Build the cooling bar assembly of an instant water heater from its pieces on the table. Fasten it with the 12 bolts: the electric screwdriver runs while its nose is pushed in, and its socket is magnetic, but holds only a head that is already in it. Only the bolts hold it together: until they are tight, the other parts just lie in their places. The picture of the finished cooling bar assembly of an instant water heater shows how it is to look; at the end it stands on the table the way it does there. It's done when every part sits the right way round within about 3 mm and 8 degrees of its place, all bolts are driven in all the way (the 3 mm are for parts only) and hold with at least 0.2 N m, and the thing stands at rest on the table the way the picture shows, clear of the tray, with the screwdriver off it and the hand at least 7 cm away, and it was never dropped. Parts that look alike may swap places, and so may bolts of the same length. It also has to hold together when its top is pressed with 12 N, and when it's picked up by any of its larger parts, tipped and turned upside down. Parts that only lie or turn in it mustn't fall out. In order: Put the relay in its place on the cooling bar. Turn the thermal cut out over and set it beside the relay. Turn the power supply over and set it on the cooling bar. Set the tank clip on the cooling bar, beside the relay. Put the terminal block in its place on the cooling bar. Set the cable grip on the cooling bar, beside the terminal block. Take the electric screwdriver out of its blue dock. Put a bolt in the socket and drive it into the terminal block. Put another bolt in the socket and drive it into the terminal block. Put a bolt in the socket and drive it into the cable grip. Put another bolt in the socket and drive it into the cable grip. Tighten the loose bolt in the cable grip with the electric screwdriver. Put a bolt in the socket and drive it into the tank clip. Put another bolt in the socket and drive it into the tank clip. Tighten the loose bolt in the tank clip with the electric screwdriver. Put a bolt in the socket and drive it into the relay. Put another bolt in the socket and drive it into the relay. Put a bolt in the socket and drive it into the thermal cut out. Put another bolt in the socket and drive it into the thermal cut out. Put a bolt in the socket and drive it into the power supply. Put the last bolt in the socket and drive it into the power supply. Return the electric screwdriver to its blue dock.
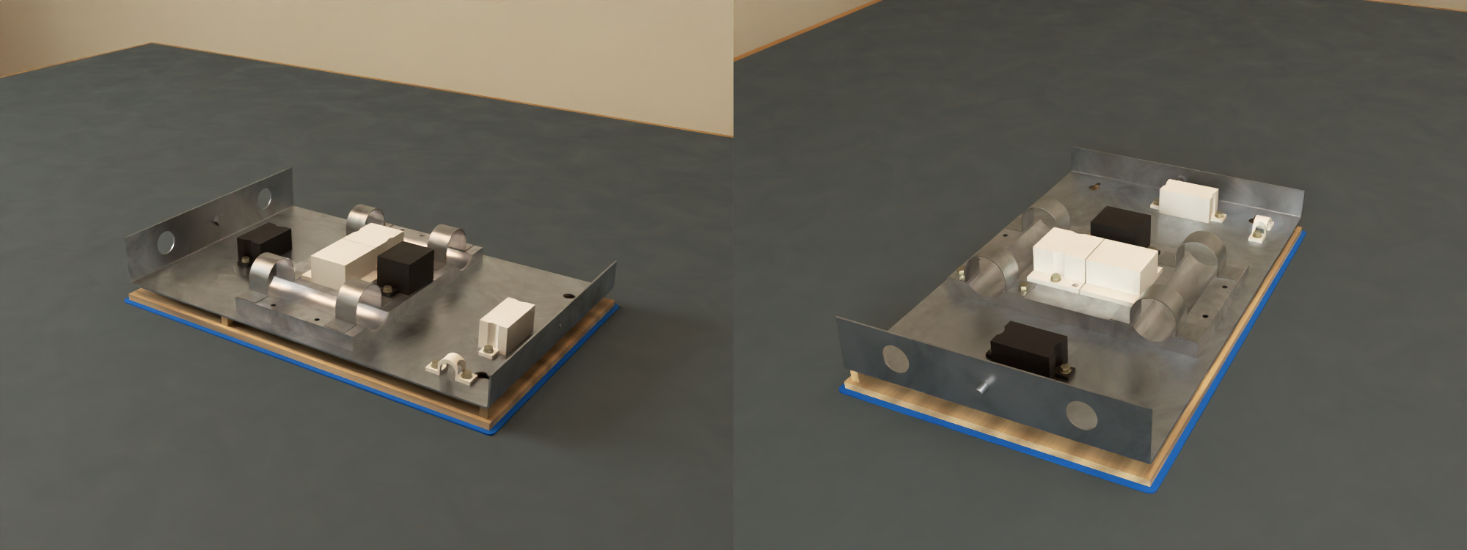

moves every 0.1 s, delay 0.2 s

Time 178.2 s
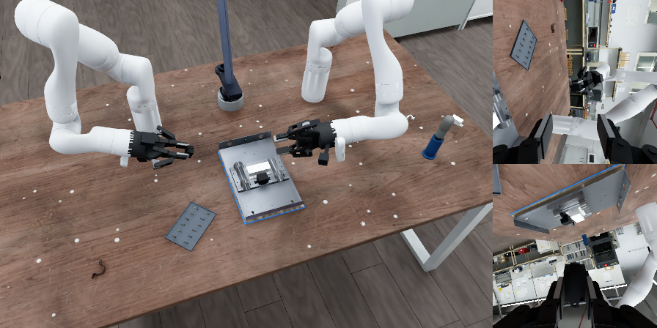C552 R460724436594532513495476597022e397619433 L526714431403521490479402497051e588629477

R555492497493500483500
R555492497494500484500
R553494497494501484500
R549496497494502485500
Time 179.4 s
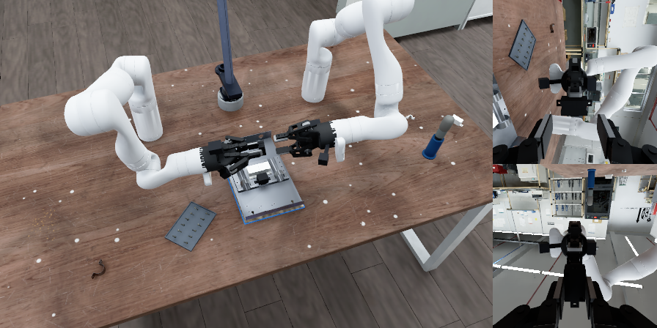C552 R512718432598484513488502599022e417654404 L526714431403521490480402497051e588629476

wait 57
L499500500
L497501499
L492502499500500501500
L486504498
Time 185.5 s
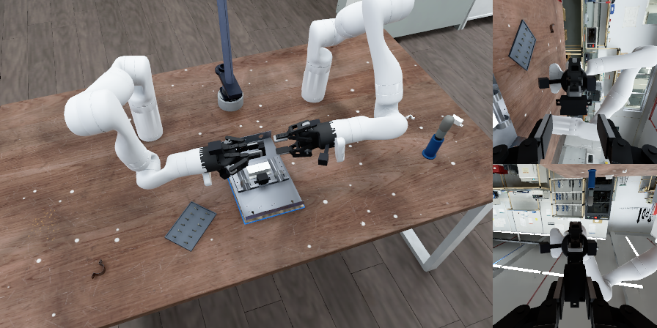C552 R512718432598484513488502599022e417654404 L526714431403521490480402497051e588629476

L481504497
L481504497
L484503498
L489502498
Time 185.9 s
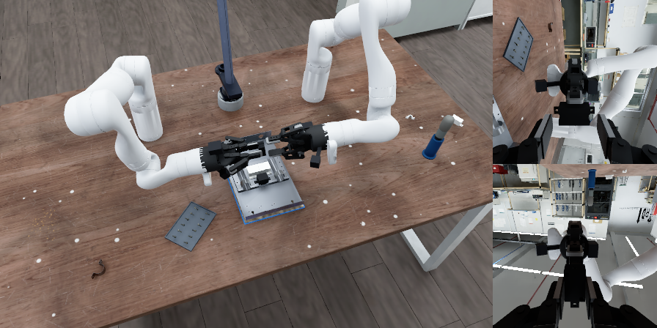C552 R512718432598484513488502599022e417654404 L520716430402520490480402497051e586630475

L494501499
hold
L499500500
hold
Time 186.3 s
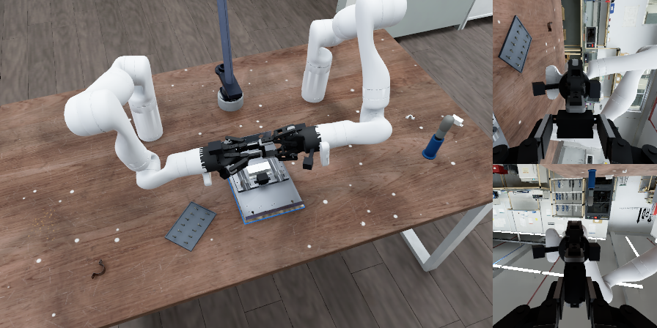C552 R512718432598484513488502599022e417654404 L516717430402520490480402497051e584631474

L500499500500500500460
L500500500500500500460
L500500500500500500460
hold
L500500500500500500490
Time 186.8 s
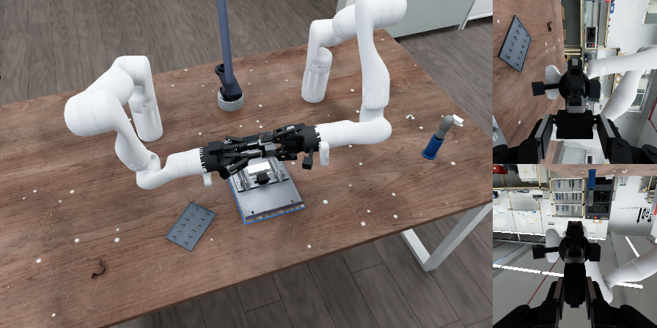C552 R512718432598484513488502599022e417654404 L516717430402520490480402497043e584630474

L500500500500500500490
L500500500500500500490
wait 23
R500500500500500500515
hold
hold
hold
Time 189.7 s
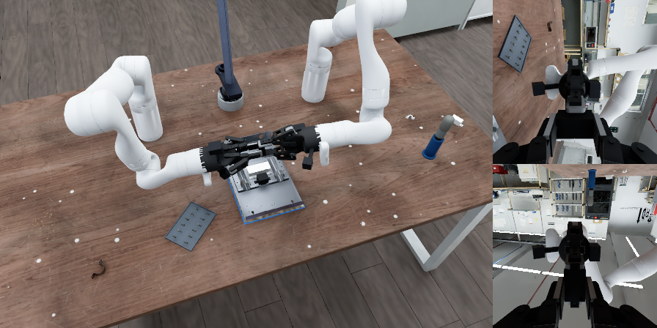C552 R512718432598484513488502599022e417654404 L516717430402520490480402497038e584631474

hold
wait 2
R498500500
R496500500
R492501499
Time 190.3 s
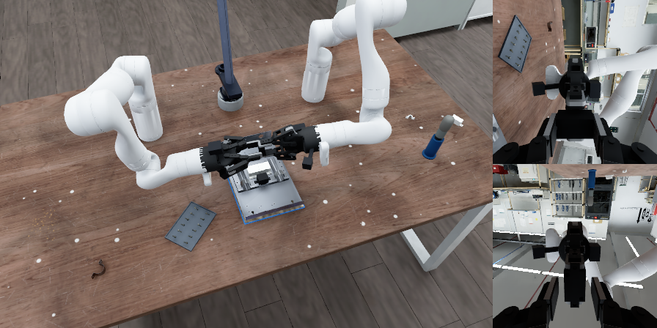C552 R512718432598484513488502599038e417654404 L516717430402520490480402497038e584631474

R488502498
R483503497
R479504497
R475505494500499503500 L501499500
